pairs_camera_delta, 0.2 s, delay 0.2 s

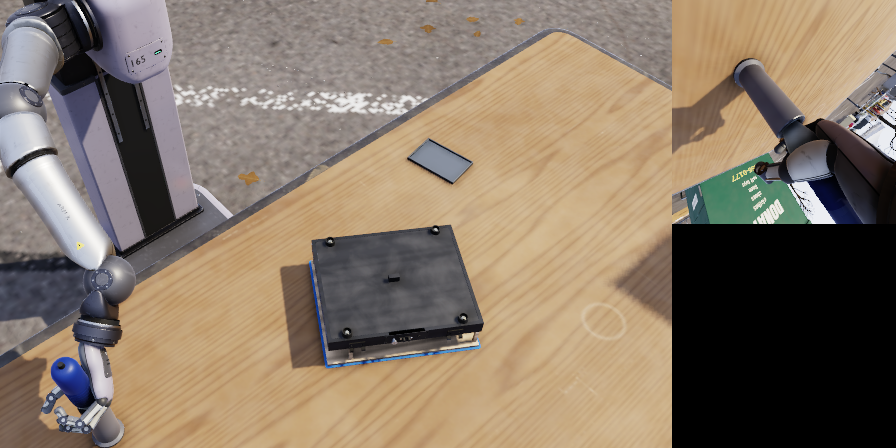R -383 268 955, -74 66 -14, 66 75 -2, 17, tips 25 19 106, 18 53 102, 4 45 93, -9 35 84. Base. Camera 1788, 1 -64 -77

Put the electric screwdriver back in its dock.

position x=-1 y=+0 z=+0 rotation rx=+0.1 ry=+0.1 rz=+0.0 grip=+64 thumb thumb_x=-14 thumb_y=-35 thumb_z=-5 index index_x=-1 index_y=+36 index_z=+2 middle middle_x=-1 middle_y=+44 middle_z=+12 ring ring_x=-2 ring_y=+55 ring_z=+18 | base forward=+0 left=+0 turn_left=+0.0
